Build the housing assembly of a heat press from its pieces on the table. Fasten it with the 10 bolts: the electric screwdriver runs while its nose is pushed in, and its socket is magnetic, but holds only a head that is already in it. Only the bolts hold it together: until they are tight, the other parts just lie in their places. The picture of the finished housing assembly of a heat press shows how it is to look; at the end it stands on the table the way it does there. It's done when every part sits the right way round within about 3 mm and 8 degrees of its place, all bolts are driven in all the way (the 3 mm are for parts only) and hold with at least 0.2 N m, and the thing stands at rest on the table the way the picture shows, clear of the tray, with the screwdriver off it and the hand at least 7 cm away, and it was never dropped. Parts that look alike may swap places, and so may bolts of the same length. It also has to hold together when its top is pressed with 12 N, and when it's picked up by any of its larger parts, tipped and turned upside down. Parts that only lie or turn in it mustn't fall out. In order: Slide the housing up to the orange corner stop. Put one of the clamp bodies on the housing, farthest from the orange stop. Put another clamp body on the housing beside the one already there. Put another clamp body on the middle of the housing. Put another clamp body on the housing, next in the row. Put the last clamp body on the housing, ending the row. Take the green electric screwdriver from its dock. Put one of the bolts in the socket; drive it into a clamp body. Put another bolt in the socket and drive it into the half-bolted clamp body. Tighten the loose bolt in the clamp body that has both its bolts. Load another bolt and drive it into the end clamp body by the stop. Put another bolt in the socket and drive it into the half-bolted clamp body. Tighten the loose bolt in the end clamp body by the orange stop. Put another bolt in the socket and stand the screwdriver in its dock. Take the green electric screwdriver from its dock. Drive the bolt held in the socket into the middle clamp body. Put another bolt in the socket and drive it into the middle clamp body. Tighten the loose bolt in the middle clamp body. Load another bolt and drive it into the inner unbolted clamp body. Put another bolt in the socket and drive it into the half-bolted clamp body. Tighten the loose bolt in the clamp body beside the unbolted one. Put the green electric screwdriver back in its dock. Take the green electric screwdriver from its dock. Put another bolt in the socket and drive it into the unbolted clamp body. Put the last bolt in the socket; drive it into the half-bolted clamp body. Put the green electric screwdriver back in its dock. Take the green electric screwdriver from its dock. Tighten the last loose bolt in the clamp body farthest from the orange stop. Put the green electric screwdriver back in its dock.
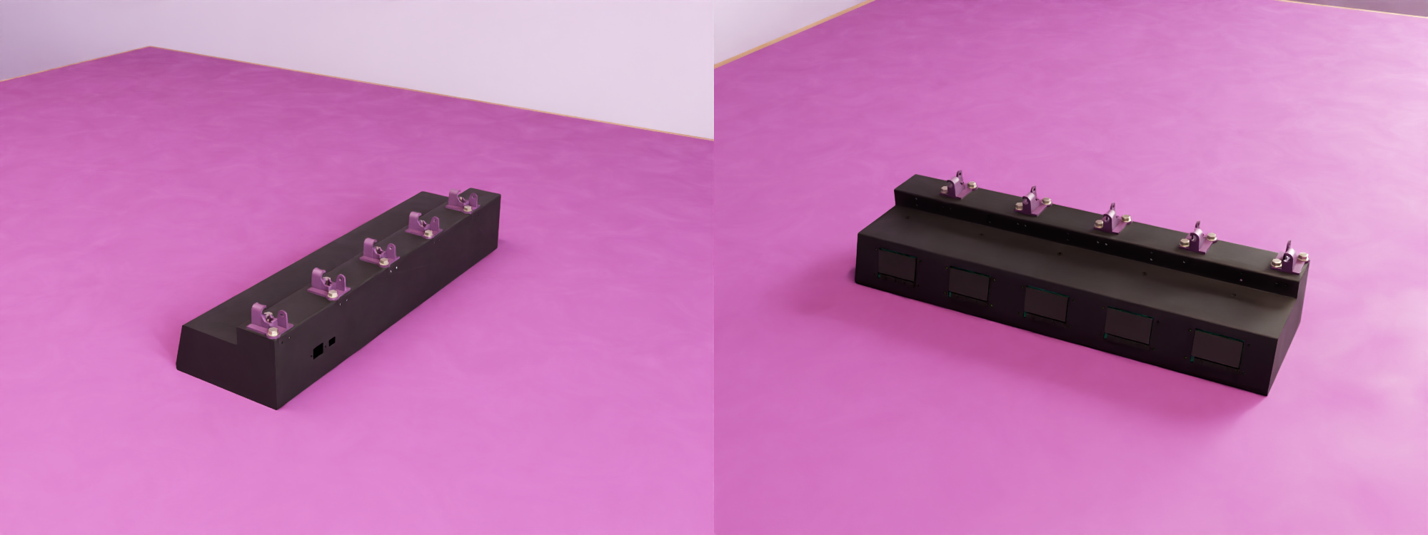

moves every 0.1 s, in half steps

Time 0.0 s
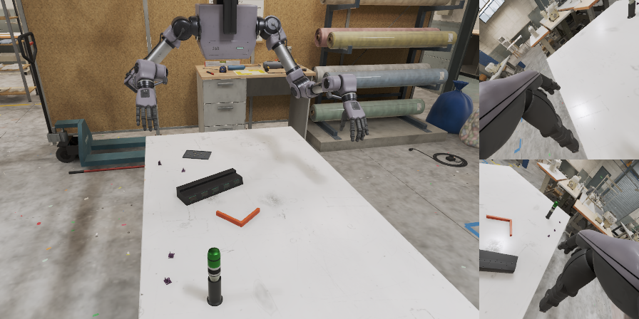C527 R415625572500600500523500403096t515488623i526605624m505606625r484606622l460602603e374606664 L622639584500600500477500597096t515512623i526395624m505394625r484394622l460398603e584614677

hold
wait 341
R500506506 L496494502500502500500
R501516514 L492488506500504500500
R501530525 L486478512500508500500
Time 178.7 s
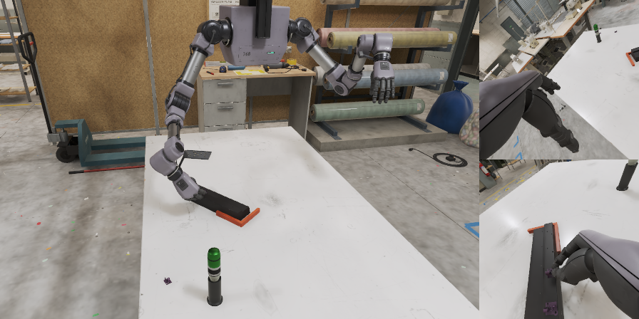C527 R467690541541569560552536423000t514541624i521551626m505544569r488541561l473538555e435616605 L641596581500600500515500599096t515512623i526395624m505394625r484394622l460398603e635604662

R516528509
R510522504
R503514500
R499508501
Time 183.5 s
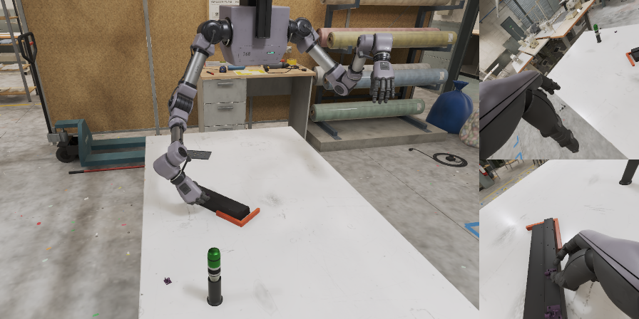C527 R469695543541569559552536422004t515532624i522560625m505543573r489540565l473538558e439618605 L641596581500600500515500599096t515512623i526395624m505394625r484394622l460398603e635604662

R497494494r500500501l500500501
R494490492
R489488488i500499500
R484488485
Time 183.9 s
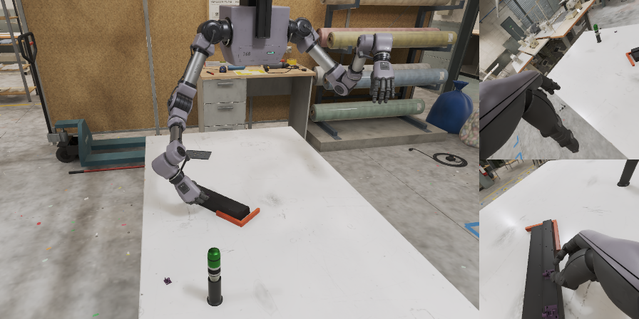C527 R467693541541569559551536422004t515533624i522561625m505543574r489540566l473538559e438617604 L641596581500600500515500599096t515512623i526395624m505394625r484394622l460398603e635604662

R479490484
R478492483
R482494487
hold
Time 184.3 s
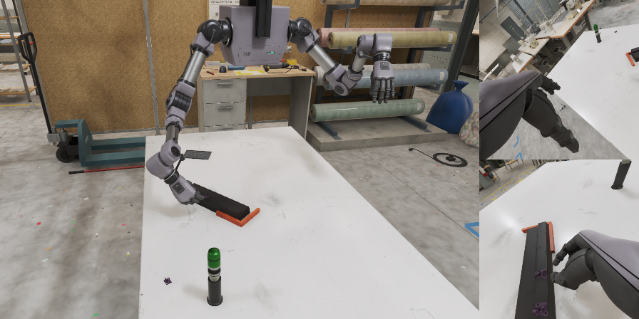C527 R463692537541569559552536422004t515533624i522560625m505543574r489540566l473538559e437614600 L641596581500600500515500599096t515512623i526395624m505394625r484394622l460398603e635604662

hold
R500500500
hold
hold
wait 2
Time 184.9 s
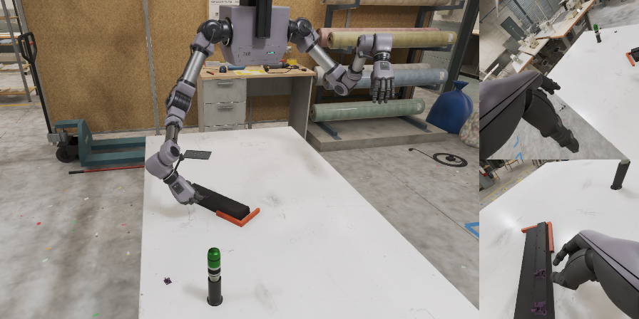C527 R463691537541569559551536422004t515533624i522560625m505543574r489540566l473538559e437614599 L641596581500600500515500599096t515512623i526395624m505394625r484394622l460398603e635604662

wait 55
R500496500500502500500
R500488500
R496478502500504503500
R492466503500510506500
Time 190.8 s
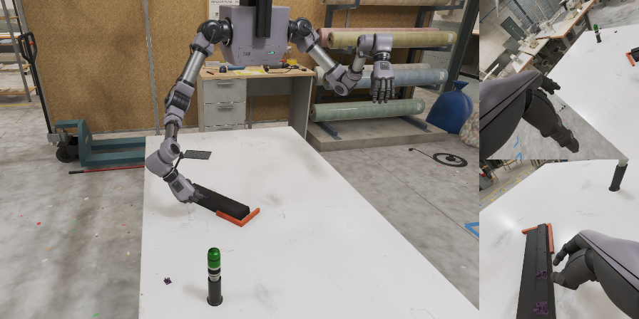C527 R463689537541570558550536421004t515533624i522560625m505543574r489540566l473538559e435614602 L641596581500600500515500599096t515512623i526395624m505394625r484394622l460398603e635604662

R489462503500518508500
R486466504502526513500
R489474503502530513500
R489484503501532514500
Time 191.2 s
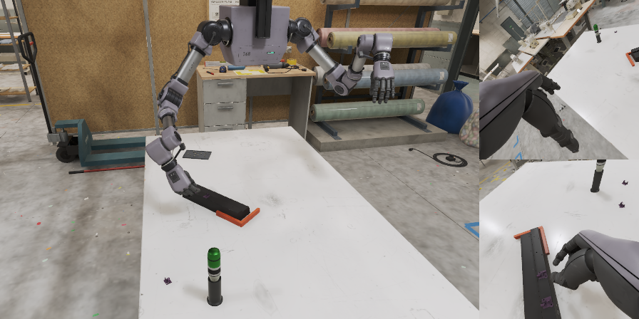C527 R460682538545573551532541414004t515533624i522560625m505543574r489540566l473538559e425613612 L641596581500600500515500599096t515512623i526395624m505394625r484394622l460398603e635604662

R488494505502532515500
R488498505502532515500
R489498503501532514500
R487498502499532516500
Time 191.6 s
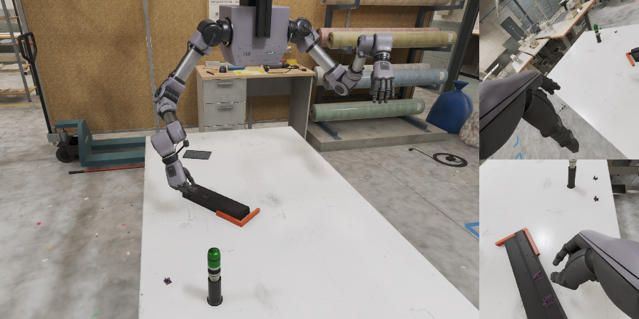C527 R457681538547578541505544410004t515533624i522560625m505543574r489540566l473538559e421613620 L641596581500600500515500599096t515512623i526395624m505394625r484394622l460398603e635604662

R487498502501532517500
R489498503501532517500
R489498503501532514500
R487498502501532514500
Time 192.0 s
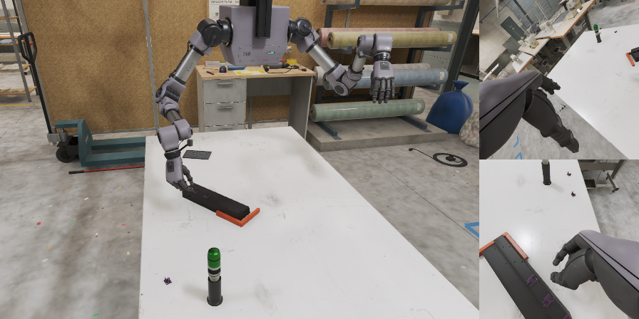C527 R455680538546584530478543412004t515533624i522560625m505543574r489540566l473538559e421614625 L641596581500600500515500599096t515512623i526395624m505394625r484394622l460398603e635604662

R487500502501532517500
R487502502501532517500
R487502502501532517500
R486502504501532517500
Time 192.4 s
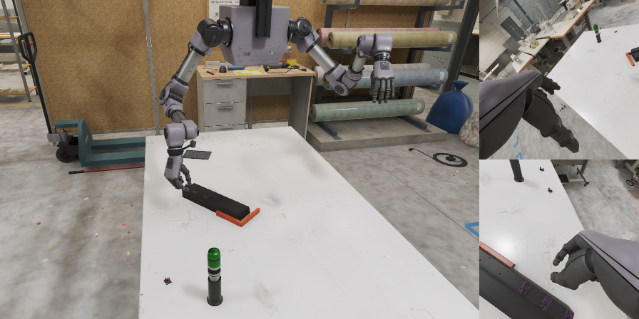C527 R451681538541589519452539421004t515533624i522560625m505543574r489540566l473538559e425617629 L641596581500600500515500599096t515512623i526395624m505394625r484394622l460398603e635604662

R489500503502532515500
R489500503502532515500
R489500503501530517500
R490500502501530517500
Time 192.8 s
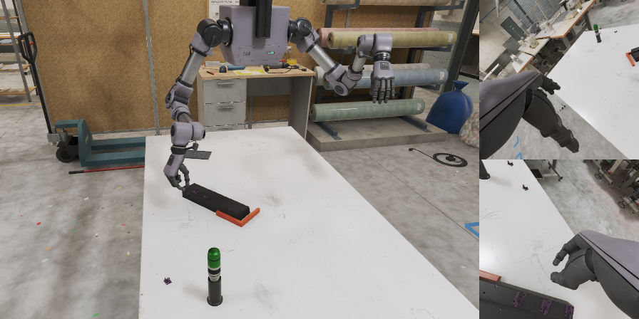C527 R448681539534593511431533436004t515533624i522560625m505543574r489540566l473538559e431621630 L641596581500600500515500599096t515512623i526395624m505394625r484394622l460398603e635604662

R490498502501532517500
R489496501501532517500
R489496501501532517500
R489496501501532517500
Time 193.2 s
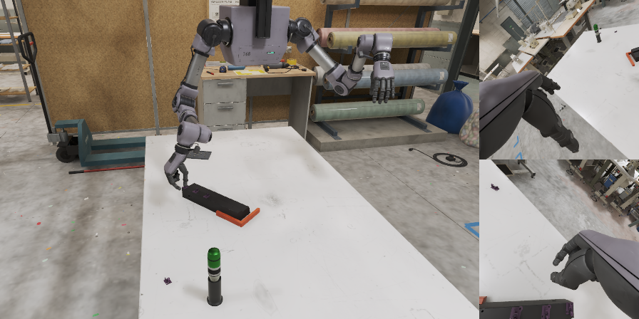C527 R445680539524597504414524455004t515533624i522560625m505543574r489540566l473538559e439625629 L641596581500600500515500599096t515512623i526395624m505394625r484394622l460398603e635604662

R490496502501532517500
R490496502502532515500
R489496501502532515500
R489496501501532517500
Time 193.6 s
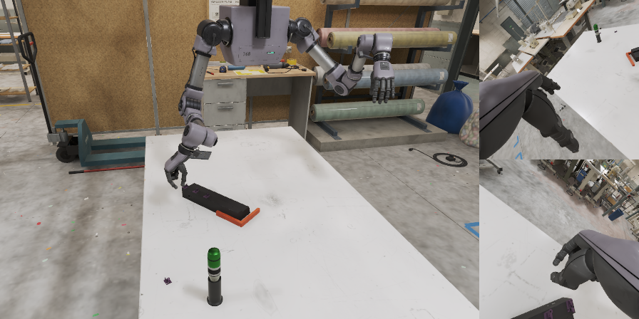C527 R443679539514599501404513477004t515533624i522560625m505543574r489540566l473538559e446627626 L641596581501600500515500599096t515512623i526395624m505394625r484394622l460398603e635604662

R490498502501532517500
R492496500502528515500
R492496500502524513500
R494498500500518508500
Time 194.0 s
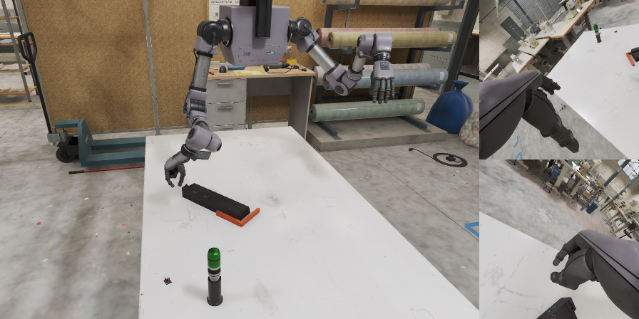C527 R440678539503600500400503499004t515533624i522560625m505543574r489540566l473538559e453627621 L641596581501600500515500599096t515512623i526395624m505394625r484394622l460398603e635604662

R499498501500510506500
hold
R500500500
hold
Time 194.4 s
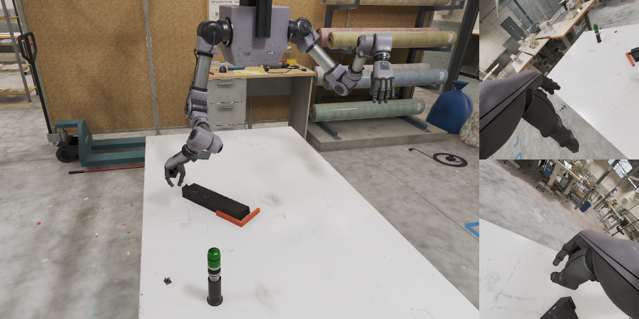C527 R440678539500600500400500503004t515533624i522560625m505543574r489540566l473538559e454627620 L641596581500600500515500599096t515512623i526395624m505394625r484394622l460398603e635604662

hold
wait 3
B502498501
B507492505
B515483510
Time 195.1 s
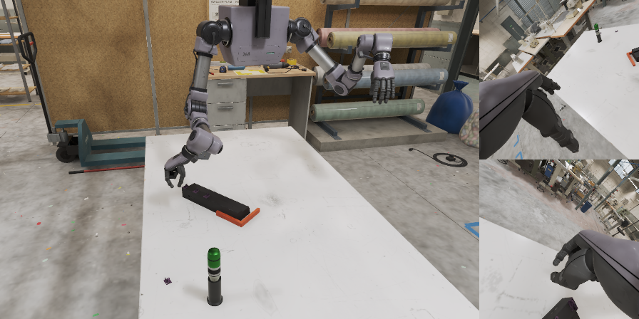C527 R440678536500600500400500502004t515533624i522560625m505543574r489540566l473538559e453627618 L641596580501600500514500599096t515512623i526395624m505394625r484394622l460398603e634604661

B523474515
B530467519
B535462522
B540456525
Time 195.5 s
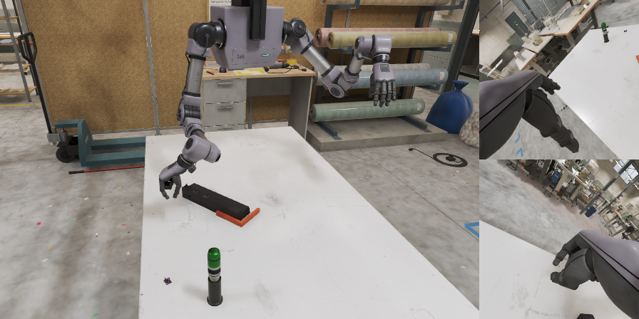C527 R439678514500600500400500496004t515533624i522560625m505543574r489540566l473538559e448627598 L637596570500600500508500600096t515512623i526395624m505394625r484394622l460398603e626604652

B543453528
B545451529
B546451529
B545452529
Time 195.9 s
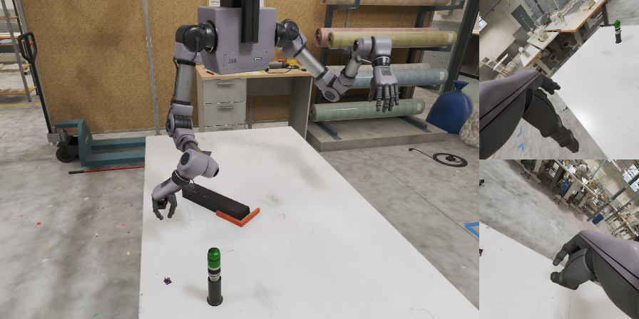C527 R441678481500600500401500487004t515533624i522560625m505543574r489540566l473538559e442627567 L633596554500600500500500600096t515512623i526395624m505394625r484394622l460398603e615604635

B542454527
B538459524
B534463522
B527470518
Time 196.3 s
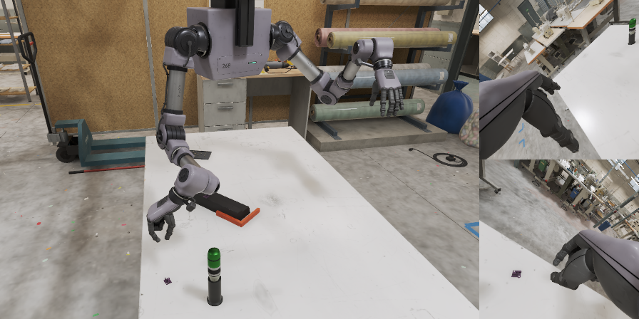C527 R444678454500600500402500480004t515533624i522560625m505543574r489540566l473538559e440627539 L630596541500600500492500600096t515512623i526395624m505394625r484394622l460398603e607604620

B521477514
B514484509
B507493504
hold
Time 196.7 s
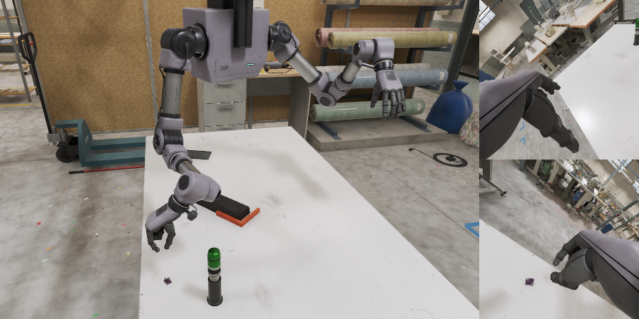C527 R445678446500600500402500478004t515533624i522560625m505543574r489540566l473538559e439627528 L630596536500600500490500600096t515512623i526395624m505394625r484394622l460398603e604604614

hold
hold
hold
hold
